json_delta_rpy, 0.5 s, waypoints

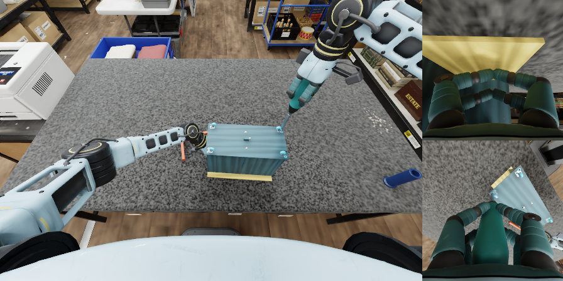R 488 -256 1101, 1 0 -100, -70 71 0, 8, tips 21 -11 128, 19 13 129, -19 7 128, -19 -9 128. L 464 -60 780, -4 -66 -75, 100 -6 0, 0, tips 19 7 108, 19 -5 107, -19 -6 108, -19 6 108. Base. Head 0 58. Camera 124 -2 1452, 53 0 -85, 0 -100 0

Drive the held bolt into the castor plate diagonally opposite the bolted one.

{"right": {"position": {"x": 1.3, "y": 0.9, "z": 2.2}, "grip": 0.00, "thumb": {"thumb_x": -2.5, "thumb_y": 21.1, "thumb_z": -11.5}, "index": {"index_x": 0.0, "index_y": -33.4, "index_z": -22.0}, "middle": {"middle_x": 0.0, "middle_y": -27.2, "middle_z": -20.3}, "ring": {"ring_x": 0.0, "ring_y": 29.5, "ring_z": -20.8}}, "left": {"position": {"x": -0.2, "y": 0.3, "z": 0.2}, "thumb": {"thumb_x": 0.0, "thumb_y": -2.4, "thumb_z": -1.5}, "index": {"index_x": 0.0, "index_y": 3.9, "index_z": -2.4}, "middle": {"middle_x": 0.0, "middle_y": 3.9, "middle_z": -2.5}, "ring": {"ring_x": 0.0, "ring_y": -3.6, "ring_z": -2.8}}, "base": {"forward": 0.0, "left": -0.1, "turn_left": 0.0}}
